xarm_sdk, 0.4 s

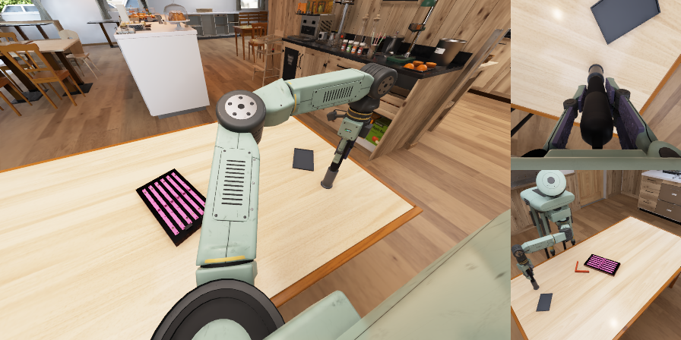R 513 -507 159, 0 1 -100, 36 -93 -1, 31. Base. Head -26 45. Camera 229 -36 550, 63 -31 -71, -44 -90 0
arm.set_servo_cartesian([513.1, -507.2, 159.3, -179.7, -0.1, 21.2])
arm.set_gripper_position(217)
base.move(0.0, 0.0, 0.0)
head.move(-26.1, 45.1)

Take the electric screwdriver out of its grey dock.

arm.set_servo_cartesian([514.4, -507.8, 188.9, -179.8, -0.2, 21.2])
arm.set_gripper_position(4)
